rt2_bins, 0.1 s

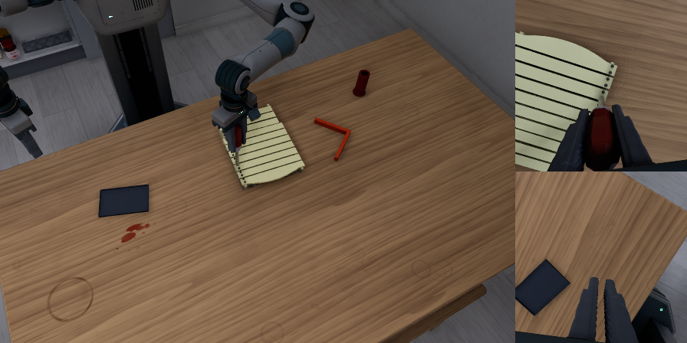R 484 -399 217, 0 0 -100, -94 -35 0, 10. L 650 119 146, 2 1 -100, 35 -94 0, 32. Base. Camera 1363 -198 1133, -50 27 -82, 46 89 2

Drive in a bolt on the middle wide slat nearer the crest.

0 128 128 128 128 128 128 236 128 128 128 128 128 128 255 128 128 128
